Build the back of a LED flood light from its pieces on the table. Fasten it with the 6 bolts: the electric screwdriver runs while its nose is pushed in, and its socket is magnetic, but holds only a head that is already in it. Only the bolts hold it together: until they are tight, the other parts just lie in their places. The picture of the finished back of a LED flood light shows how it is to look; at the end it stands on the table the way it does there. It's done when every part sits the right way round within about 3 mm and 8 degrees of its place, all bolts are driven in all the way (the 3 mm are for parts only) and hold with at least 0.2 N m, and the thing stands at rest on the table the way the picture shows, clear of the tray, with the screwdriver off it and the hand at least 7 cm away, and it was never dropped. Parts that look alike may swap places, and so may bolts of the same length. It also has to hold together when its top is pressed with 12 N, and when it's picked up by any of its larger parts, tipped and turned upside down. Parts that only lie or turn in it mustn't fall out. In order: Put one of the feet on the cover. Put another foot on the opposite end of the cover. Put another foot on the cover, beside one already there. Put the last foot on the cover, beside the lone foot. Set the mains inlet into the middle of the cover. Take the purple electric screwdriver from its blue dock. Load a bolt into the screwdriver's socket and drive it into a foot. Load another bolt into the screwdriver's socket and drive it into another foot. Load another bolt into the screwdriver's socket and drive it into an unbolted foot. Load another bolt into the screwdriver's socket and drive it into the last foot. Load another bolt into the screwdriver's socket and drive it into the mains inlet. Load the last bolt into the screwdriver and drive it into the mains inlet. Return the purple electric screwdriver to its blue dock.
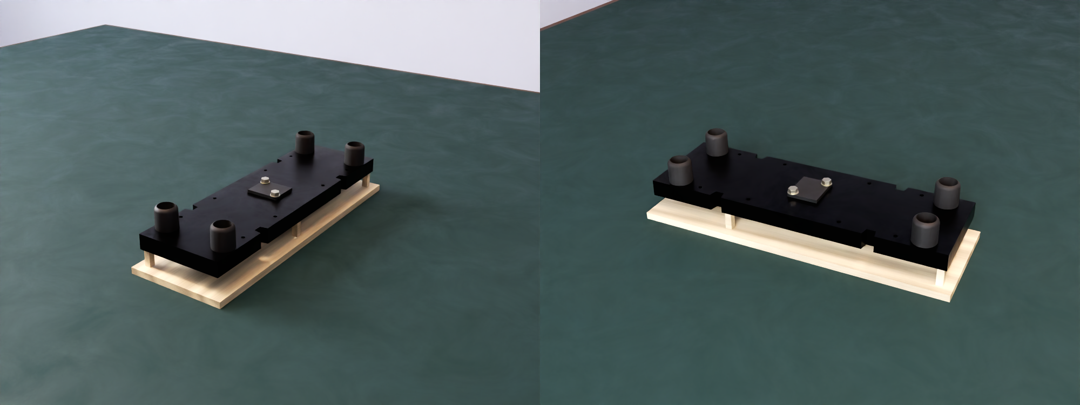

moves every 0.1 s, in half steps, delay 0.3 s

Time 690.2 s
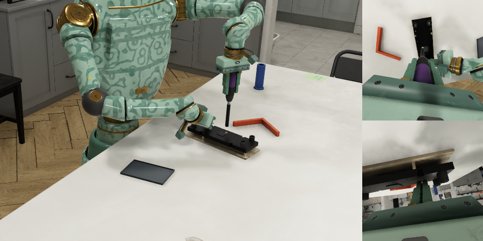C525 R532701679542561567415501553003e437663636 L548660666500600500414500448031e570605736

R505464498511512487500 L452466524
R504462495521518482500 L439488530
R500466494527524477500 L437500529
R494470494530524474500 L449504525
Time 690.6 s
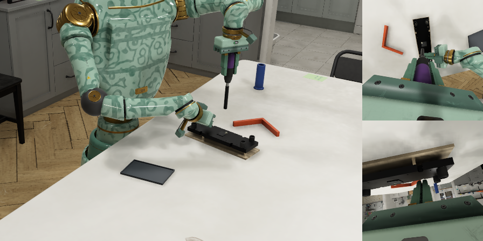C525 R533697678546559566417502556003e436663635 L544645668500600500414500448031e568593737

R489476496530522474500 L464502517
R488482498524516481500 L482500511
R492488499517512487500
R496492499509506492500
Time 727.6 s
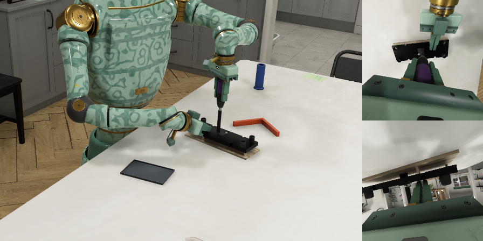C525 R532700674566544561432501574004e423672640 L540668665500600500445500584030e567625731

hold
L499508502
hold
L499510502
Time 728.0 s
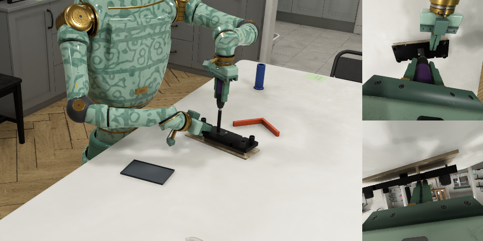C525 R532700674566544561432501574004e423672640 L540668665500600500445500584030e567625731

hold
hold
L500508500
hold
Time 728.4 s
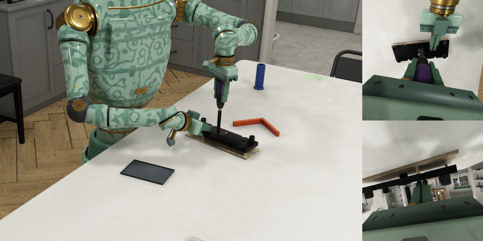C525 R532700674566544561432501574004e423672640 L540669665500600500445501584030e567625731

L499510502
hold
hold
L500508500
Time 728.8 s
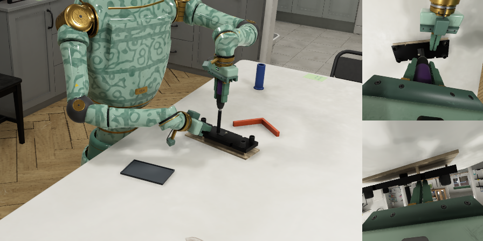C525 R532700674566544561432501574004e423672640 L540669665500600500445500584030e567625731

L500510500
hold
hold
hold
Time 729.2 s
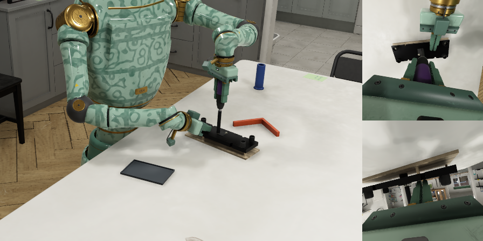C525 R532700674566544561432501574004e423672640 L540669665500600500445501584030e567626731

L499510502
hold
hold
hold
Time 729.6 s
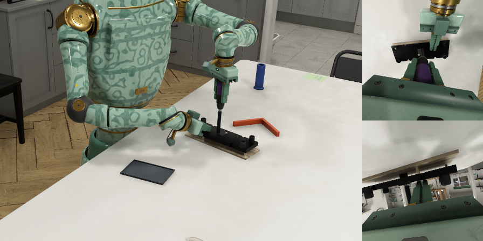C525 R532700674566544561432501574004e423672640 L540669665500600500445500584030e567626731

L500510500
hold
hold
L499510502
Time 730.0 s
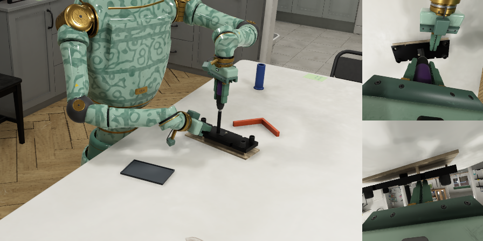C525 R532700674566544561432501574004e423672640 L540670665500600500445501584030e567626731

hold
hold
hold
hold
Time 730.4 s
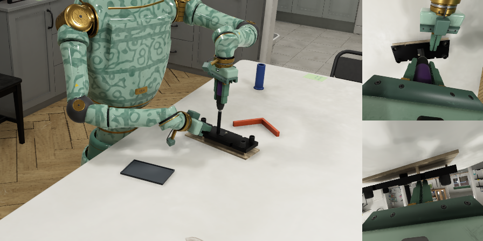C525 R532700674566544561432501574004e423672640 L540670665500600500445500584030e567626731

L500510500
hold
hold
hold
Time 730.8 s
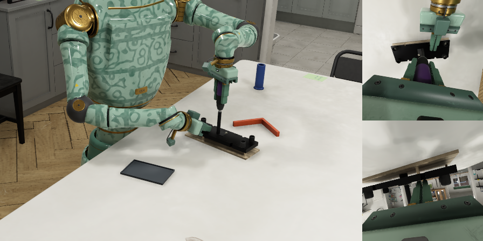C525 R532700674566544561432501574004e423672640 L540670665500600500445501584030e567626731

L499510502
hold
hold
hold
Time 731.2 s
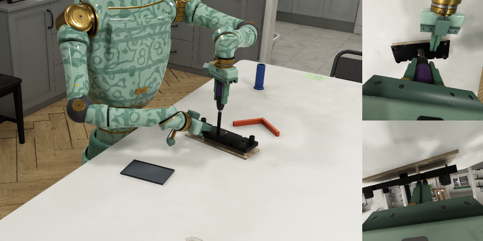C525 R532700674566544561432501574004e423672640 L540670665500600500445500583031e567626731

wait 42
L499504502
L499498502
L501478504
L503458510
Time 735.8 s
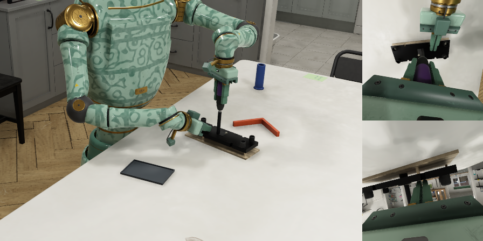C525 R532700674566544561432501574004e423672640 L540670665500600500445500584031e567626731

L507438523
R499498502 L514434541
R499494502 L524450565
R499488502 L532466587
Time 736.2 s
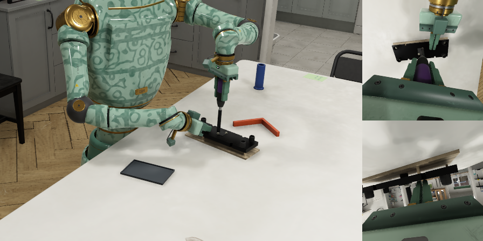C525 R532700674566544561432501574004e423672639 L540666666500600500445500584031e568623732

R498482499 L537480601
R495476496497500501506 L539484604e528496603
R489474483494500504500 L539486604
R479474469492500510515 L539488604
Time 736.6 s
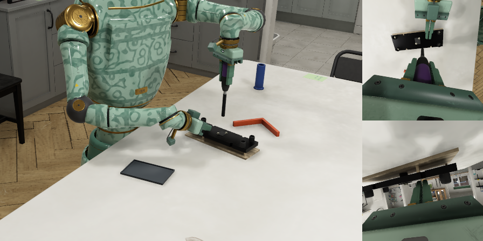C525 R532699674566544561432501574004e423672639 L545656678500600499445501584031e574615743

R469474456489500513500 L539488604
R461476447486500516508 L539488604
R459478442484500516500 L541486603
R459478442485498518500 L542486601
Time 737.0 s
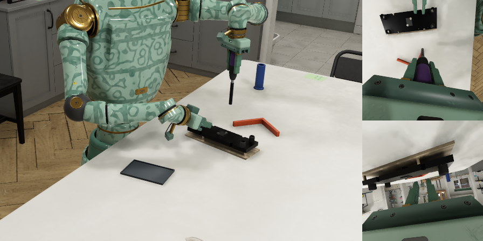C525 R530694670565548559432501574020e422668634 L553653700500600499445501584031e578614766

R457476441485498518500 L539488602
R457474441483500518500 L539490602
R456474443483500518500 L539488604
R456474443483500518505 L540488605
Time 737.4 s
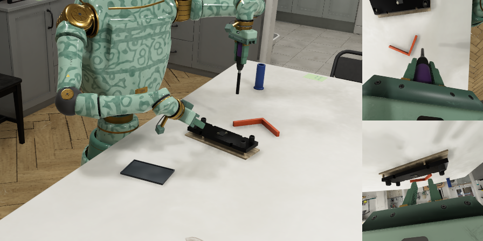C525 R522690659558562553432501574028e417659626 L561651721500600499445501584031e576613789

R457474441483498518500 L540488605
R455474440485498518497 L540488605
R457474441485500518500 L540486605
R457474441483500518500 L540486605
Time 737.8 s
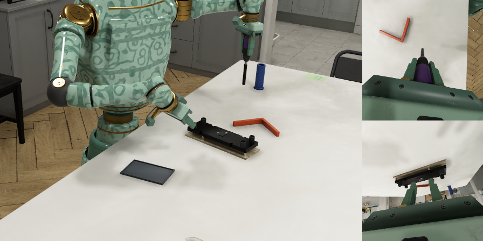C525 R513684646550574545432501574033e413648619 L569649742500600499445501584031e566611812

R459474442483500518500 L540486605
R459476446486500516500 L539488604
R468482457489500513500 L539488604e446502541
R479488474492498510500e499486497 L538488606
